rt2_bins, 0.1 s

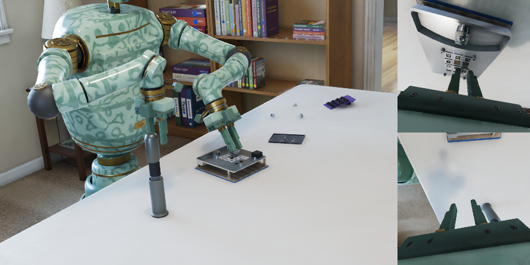R 451 -237 923, -1 0 -100, 100 -2 -1, 33. L 544 11 825, 51 -10 -85, 20 98 0, 16. Base. Camera 1481 -1357 1476, -58 74 -34, 80 59 -8

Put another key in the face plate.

0 128 128 128 128 128 128 177 129 128 127 128 128 128 226 128 128 128
